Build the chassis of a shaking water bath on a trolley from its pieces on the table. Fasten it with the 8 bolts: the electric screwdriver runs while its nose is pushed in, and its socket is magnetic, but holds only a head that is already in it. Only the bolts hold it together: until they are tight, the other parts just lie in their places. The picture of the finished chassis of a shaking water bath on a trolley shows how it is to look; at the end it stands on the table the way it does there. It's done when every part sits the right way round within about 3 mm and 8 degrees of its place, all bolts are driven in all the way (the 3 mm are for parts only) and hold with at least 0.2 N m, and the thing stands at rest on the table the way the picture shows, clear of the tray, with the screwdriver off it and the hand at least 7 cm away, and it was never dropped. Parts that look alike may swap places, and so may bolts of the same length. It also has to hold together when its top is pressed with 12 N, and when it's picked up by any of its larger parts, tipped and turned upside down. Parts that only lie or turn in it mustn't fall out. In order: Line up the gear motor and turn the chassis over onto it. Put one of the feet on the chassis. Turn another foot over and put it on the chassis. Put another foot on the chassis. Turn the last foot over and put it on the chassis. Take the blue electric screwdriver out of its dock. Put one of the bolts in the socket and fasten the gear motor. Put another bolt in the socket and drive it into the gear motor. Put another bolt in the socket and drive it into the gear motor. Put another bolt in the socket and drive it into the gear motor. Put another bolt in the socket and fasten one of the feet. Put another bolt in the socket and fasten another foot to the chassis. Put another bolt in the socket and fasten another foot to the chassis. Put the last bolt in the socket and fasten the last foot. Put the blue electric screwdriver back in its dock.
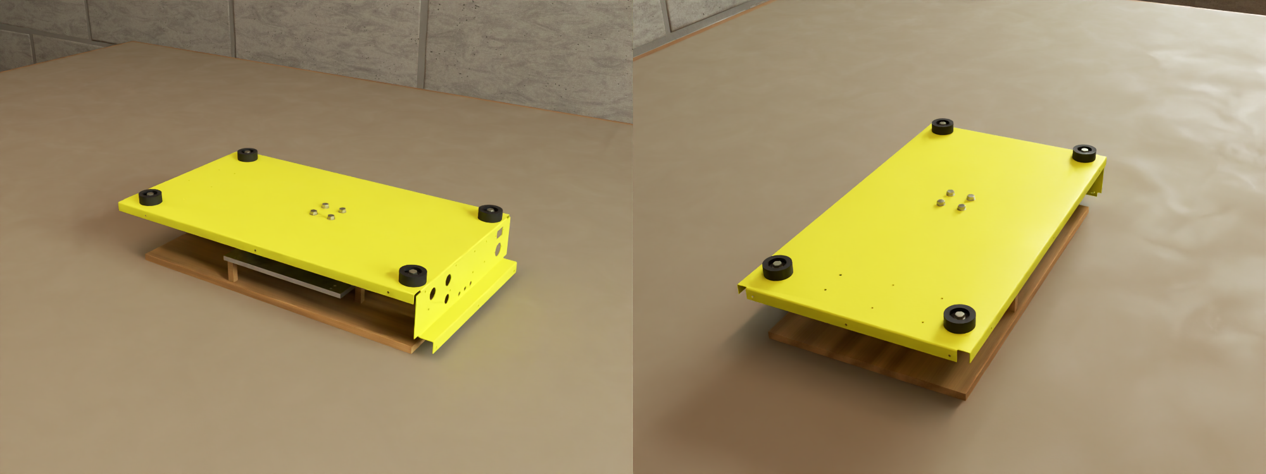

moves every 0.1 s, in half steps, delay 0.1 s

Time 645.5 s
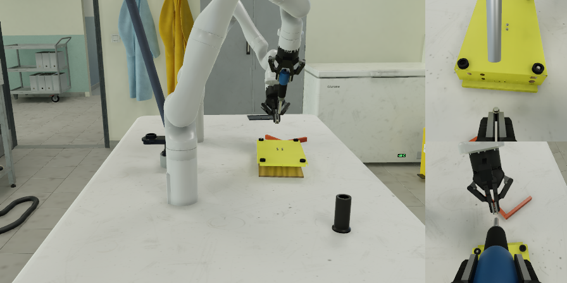C516 R562561660501583556598510483037e509469563 L565610697498570428400500502002e521498788

R499500503501500502500
hold
R500498500
hold
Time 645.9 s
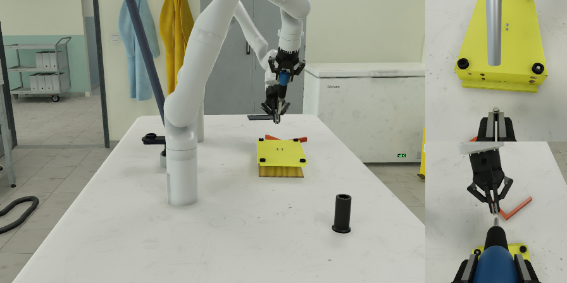C516 R562562660501583556598511483037e510470563 L565610698498570428400500502002e521498788

hold
hold
R500498500502500499500
hold
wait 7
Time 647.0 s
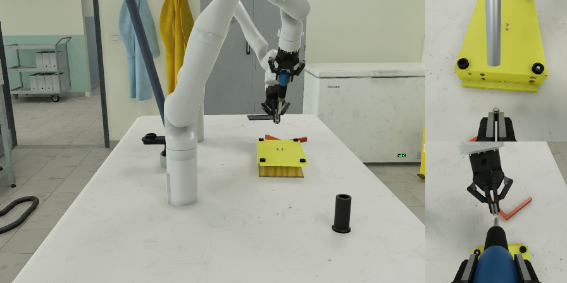C516 R562562660501583556598510483037e510470563 L565610697498570428400500502002e521498788

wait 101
R500504504
R499512512
R496522518
R497528520
R499528519
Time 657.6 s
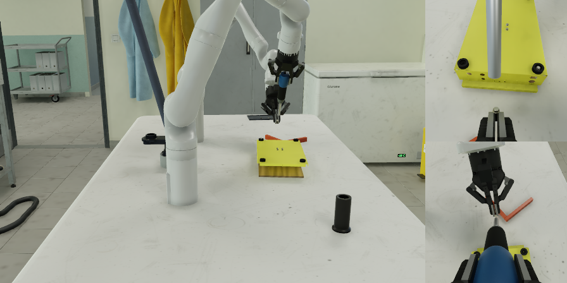C516 R562565663501583557598510483037e513471565 L565610697498570428400500503002e521498788

R500522518
R500512513
R501508506 L500498500
R500502504
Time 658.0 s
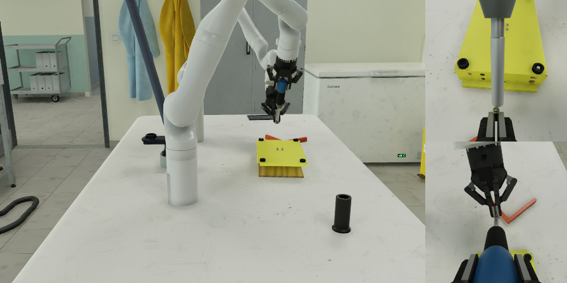C516 R562570667501583556598510483037e515472567 L565610697498570428400500503002e521498788

hold
R499498503
hold
hold
hold
